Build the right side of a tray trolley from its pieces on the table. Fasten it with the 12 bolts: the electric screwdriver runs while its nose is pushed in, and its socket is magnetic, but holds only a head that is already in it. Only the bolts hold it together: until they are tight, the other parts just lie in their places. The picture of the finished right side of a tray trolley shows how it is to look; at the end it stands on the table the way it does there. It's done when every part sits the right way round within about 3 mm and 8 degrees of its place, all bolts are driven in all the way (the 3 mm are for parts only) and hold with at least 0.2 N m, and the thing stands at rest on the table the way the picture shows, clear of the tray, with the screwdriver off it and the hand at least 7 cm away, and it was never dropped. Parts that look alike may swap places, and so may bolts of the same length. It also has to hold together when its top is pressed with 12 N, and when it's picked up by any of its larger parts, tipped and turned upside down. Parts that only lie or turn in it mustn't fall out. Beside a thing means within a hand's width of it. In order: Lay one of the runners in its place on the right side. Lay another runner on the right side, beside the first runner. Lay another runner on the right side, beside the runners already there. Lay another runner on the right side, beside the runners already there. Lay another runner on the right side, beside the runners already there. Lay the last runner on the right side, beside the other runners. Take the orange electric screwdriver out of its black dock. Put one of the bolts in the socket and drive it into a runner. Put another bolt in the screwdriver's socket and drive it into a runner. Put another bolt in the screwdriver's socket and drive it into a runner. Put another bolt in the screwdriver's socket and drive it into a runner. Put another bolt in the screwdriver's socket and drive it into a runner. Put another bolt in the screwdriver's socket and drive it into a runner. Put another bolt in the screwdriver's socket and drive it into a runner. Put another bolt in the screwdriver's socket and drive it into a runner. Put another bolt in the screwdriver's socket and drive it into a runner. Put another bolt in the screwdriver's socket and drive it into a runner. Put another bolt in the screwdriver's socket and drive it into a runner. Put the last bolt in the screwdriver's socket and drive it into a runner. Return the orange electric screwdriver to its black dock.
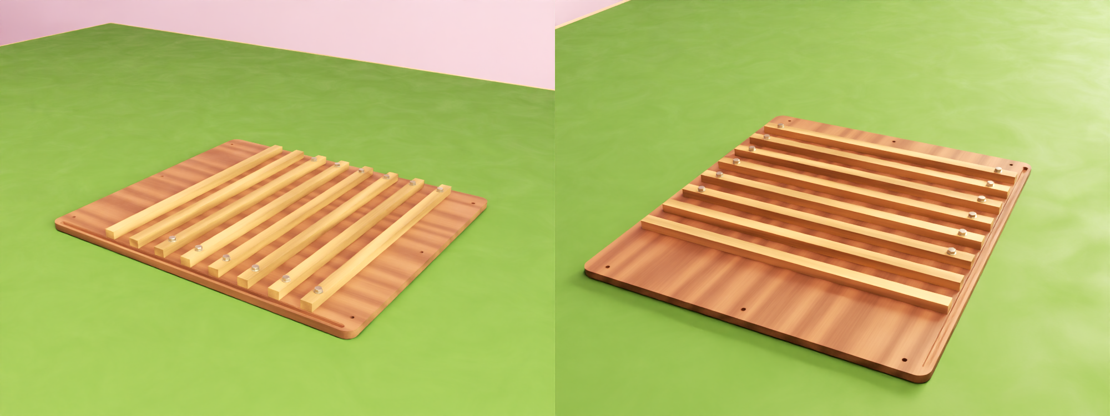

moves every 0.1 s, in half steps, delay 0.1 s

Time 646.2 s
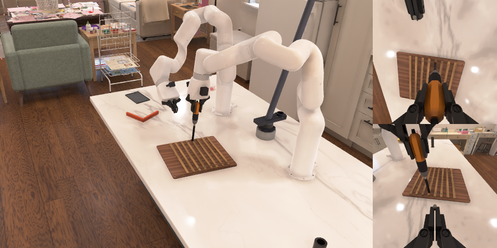C530 R489718665541546421411500454002e535611725 L514703641488599496589512545027e607613588

R538500427 L532508516490500524500
R530500441 L530508515490500522500
R524500454 L525508513492500518500
R515500470 L523510512491500516500
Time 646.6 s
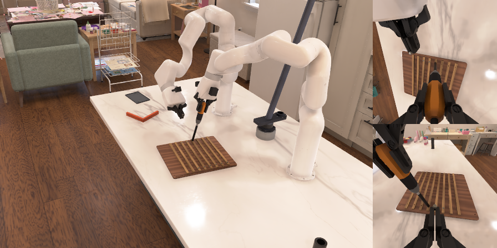C530 R496718651541546421411500454002e539611722 L521704644473595488585530543027e615611588

R510502482 L519508511494500515500
R501500494 L511504505
L502498501
L500492500
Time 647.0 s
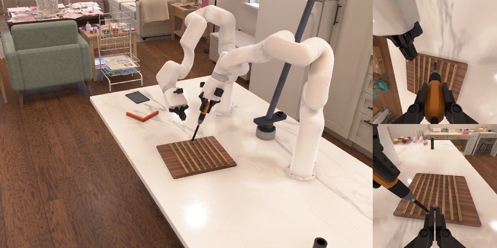C530 R498718647540546421411500454002e540610721 L524705646465592484582539542027e618610589

R500500500 L499486502
L499474502
L496462498
L494452493502500496500
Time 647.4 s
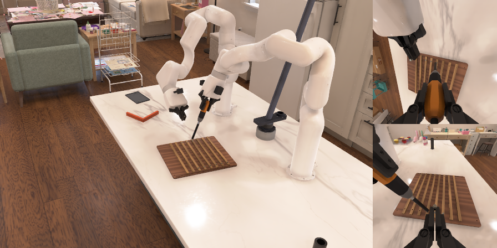C530 R498718647540546421411500454002e540610721 L524702646465592484582538542027e619610588

L486442487503500493500
L475428478506500487500
L472426470508500482500
L464416463511500481500
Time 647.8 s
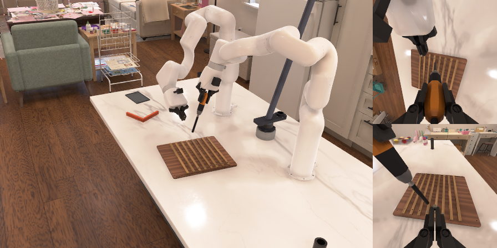C530 R498718647540546421411500454002e540610721 L521689642472595487585531543027e622609587

L464418463511500479500
L461414464512500477500
L460418465512498477500
L459428478509500480500
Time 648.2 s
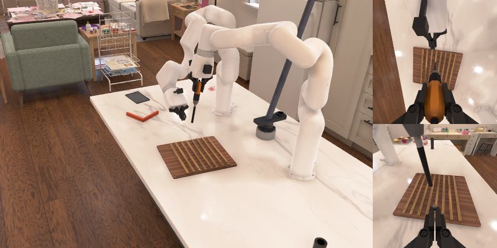C530 R498718647540546421411500455002e540610721 L513672635487599496589514544027e617610586

L459442495507500483500
L462468523505500489500
L461488540502500494500
L467508551502500496500
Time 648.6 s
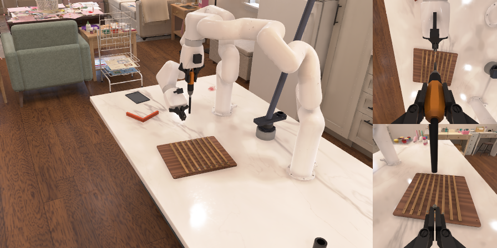C530 R498718647540546421411500454002e540610721 L504662637498600501589502545027e599616589

L471514546
L481514533e476518525
L489510519
L496502509
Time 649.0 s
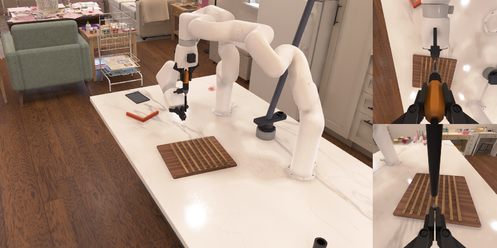C530 R498718647540546421411500454002e540610721 L500664644498600501589501545027e592621594

hold
hold
hold
hold
L500498500
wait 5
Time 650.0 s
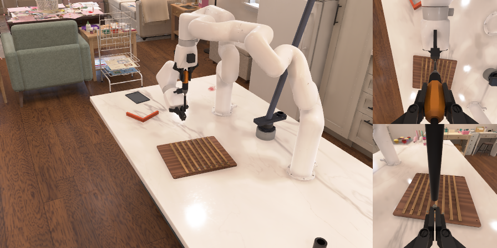C530 R498718647540546421411500454002e540610721 L499665645498600501589501545027e592621594

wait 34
L500500500
L500506500
L500512500
L500518500
L501522498
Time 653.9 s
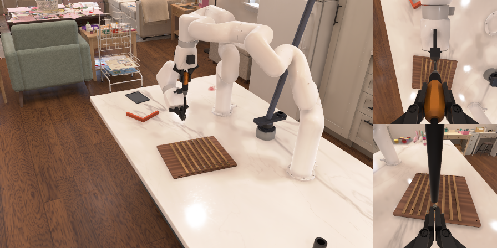C530 R498718647540546421411500454002e540610721 L499667645498600501589501545027e593621594

L501518498
L500512500
L500506500
hold
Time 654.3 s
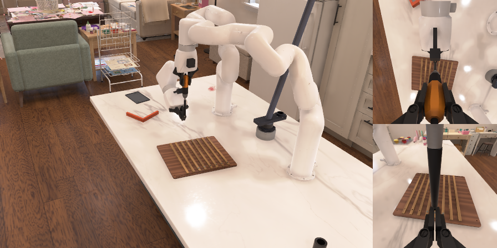C530 R498718647540546421411500454002e540610721 L500670644498600501589501545027e594620593

L500500500
L500502500500494500500
L500502500500468500500
L502502501500440500500
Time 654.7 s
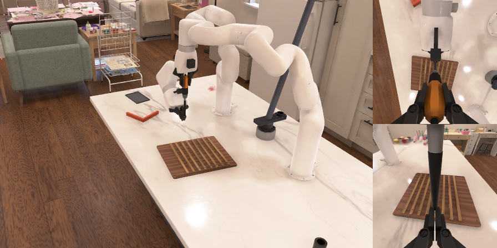C530 R498718647540546421411500454002e540610721 L499671644498600501584501554027e594620593

L502502501500418500500
R500498500 L500502500500412500500
L498502499500434500500
L500502500500466500500
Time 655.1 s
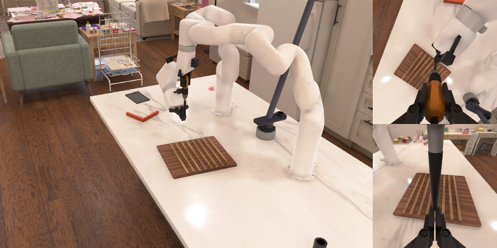C530 R498718647540547421411500454002e540610721 L499671644497600500542501591027e594620595

L500502500500518500500
L500502500500568500500
L500502500500598500500
L500502500500612500500
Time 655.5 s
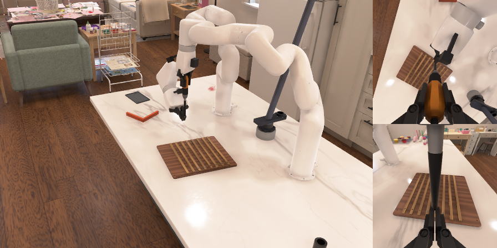C530 R498718647540547421411500455002e540610721 L500671645497600500566502575027e594620594

L502502501500614500500
L502502501500612500500
L501502498500604500500
L501504498500582500500
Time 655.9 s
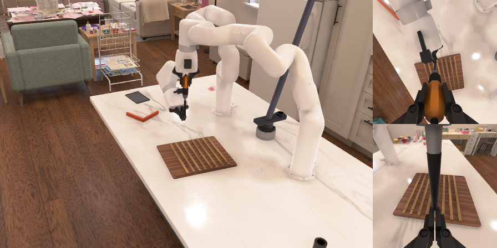C530 R498718647540547421411500455002e540610721 L500671645499600502600501493027e593620592

L501504498500536500500
L500504500498486499500
L499502502498442499500
L499502502500416500500
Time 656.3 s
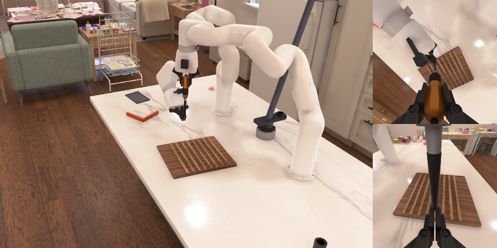C530 R498718647540547421411500454002e540610721 L500671645499600502599501487027e593620591

L498502499500412500500
L500502500500426500500
L500504500500456500500
hold
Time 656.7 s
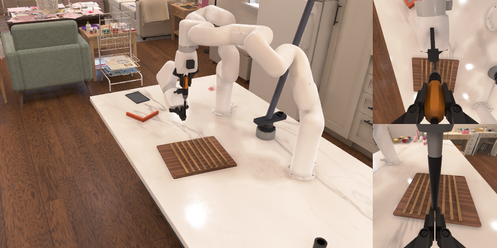C530 R498718647540546421411500454002e540610721 L500671644498600501590501543027e594620593

hold
L500498500
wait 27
R500500500500500500514
R500500500500500500505
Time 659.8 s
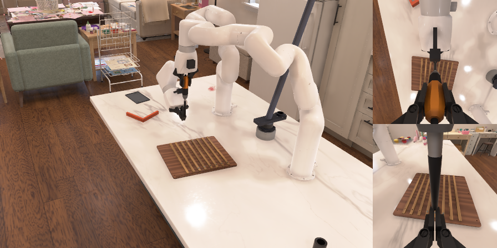C530 R498718647540546421411500454002e540610721 L500671644498600501589501545027e594620593

hold
hold
hold
R499500502
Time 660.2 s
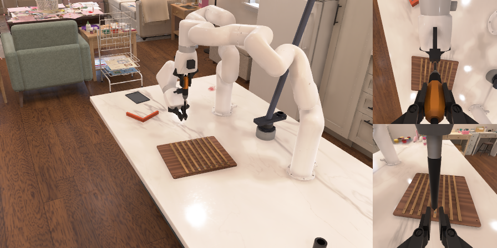C530 R498718647540546421411500454011e540610721 L500672644498600501589501545027e594620593

R494500508
R489502521
R482502536 L500496500
R474500550 L500492500
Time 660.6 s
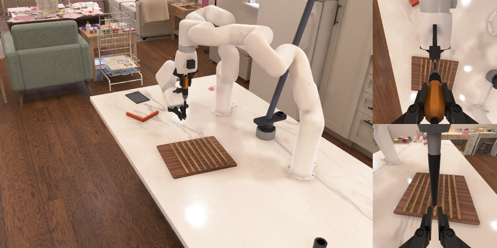C530 R496718650540546421411500455011e539611722 L500671644498600501589501545027e594620593

R467498562503500499500 L504494500
R460500572506502496500 L514500497
R457502575509504493500 L527510494
R459504569516506489500 L540518489
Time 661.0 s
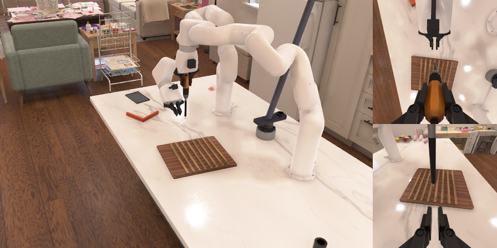C530 R490718662540548422410502455011e537611724 L501671644498600501589501545027e595619592

R458504567523508488500 L551534487
R462502562527510488500 L556548487
R463504560528512486500 L551556487
R459504559531512485500 L542560490
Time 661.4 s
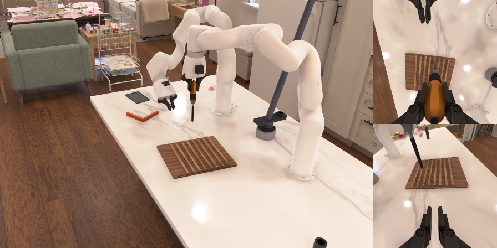C530 R481719678539557428408518464011e535612726 L512680641498600501589501545027e608613588

R460506557531514485500 L527556494
R463506556530514487500 L512546497
R461506559531516489500 L504536500
R460504557531516489500 L500524500
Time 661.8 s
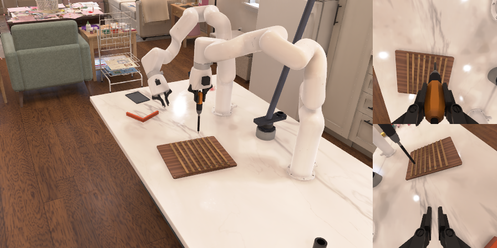C530 R473720689539567436408532478011e533612727 L517690640498600501589501545027e610612588

R460504557531518489500 L500516500
R462504558531518489500
R462502558530518491500
R461502559530520491500
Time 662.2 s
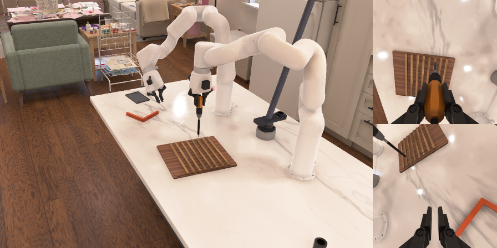C530 R465721702537577447409542498011e530613728 L517694640498600501589501545027e610612588

R461502559529520493500
R461504559529520493500
R462504558529520493500
R463502560528520495500
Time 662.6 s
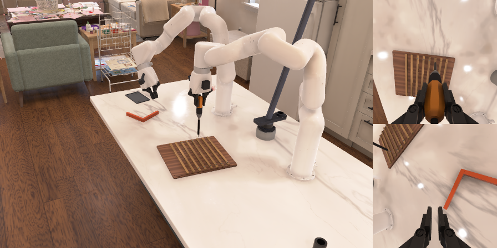C530 R456721715535585460414546522011e526615728 L517694640498600501589501545027e610612588

R462502562530522496500
R464504558528522497500
R463504556527522499500
R464502558529524499500
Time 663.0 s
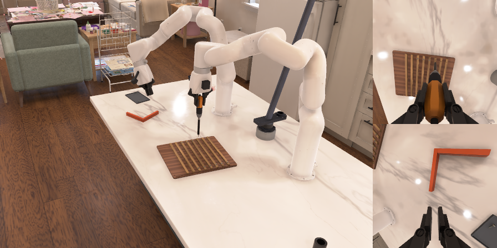C530 R449722728533590473421542544011e522617729 L517694640498600501589501545027e610612588

R464502558529524499500
R463504556529522499500
R464504558528522501500
R463504556527524503500
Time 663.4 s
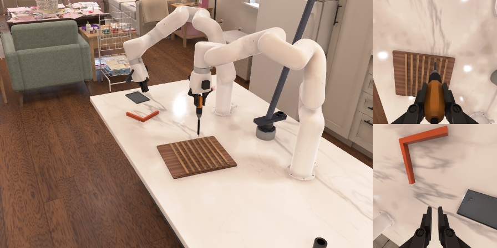C530 R441723740530594486431531565011e517619729 L517694640498600501589501545027e610612588

R467508551524522504500
R472518540521518502500
R478524532516512503500
R484528521510508502500
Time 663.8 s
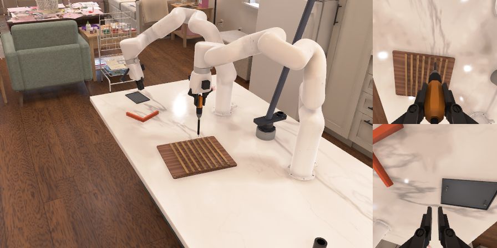C530 R433725751527596499442517580011e512623728 L517694640498600501589501545027e610612588

R492526514506504502500
R497520507504502502500
R499514502
hold
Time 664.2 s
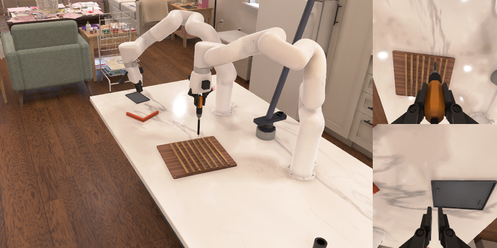C530 R431730755526597503445512583011e509625728 L517694640498600501589501545027e610612588

hold
hold
hold
hold
hold
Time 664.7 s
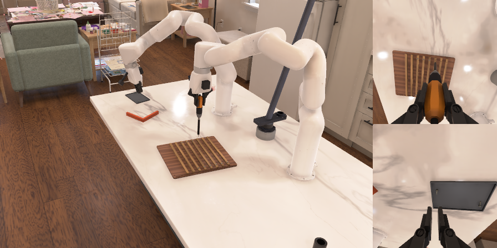C530 R431731755526597503445512583011e509625728 L517694640498600501589501545027e610612588

hold
hold
hold
hold
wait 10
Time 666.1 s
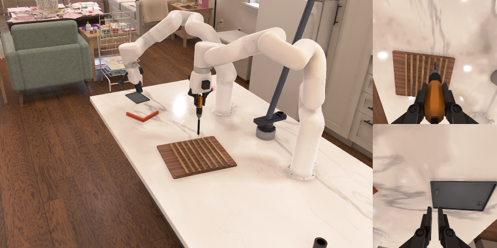C530 R431731755526597503445512583011e509625728 L517694640498600501589501545027e610612588

hold
hold
hold
hold
hold
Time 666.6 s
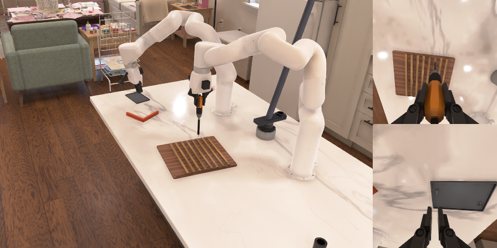C530 R431731755526597503445512583011e509625728 L517694640498600501589501545027e610612588

hold
R500508500 L500502500
R500518500500502500500 L500504500
R504534500500506500500 L502510501
R504544500500506500500 L502514501
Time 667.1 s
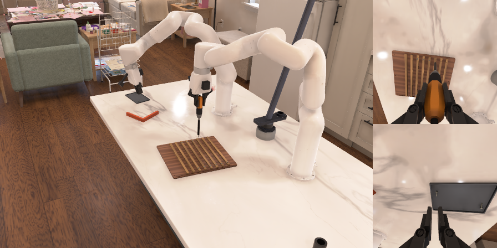C530 R431733755526597503446512583011e508626728 L517695640498600501589501545027e610612588

R502546501500506500500 L500516500
R500540500500504500500 L499514502
R499528502 L499512502
R500520500500502500500 L500510500
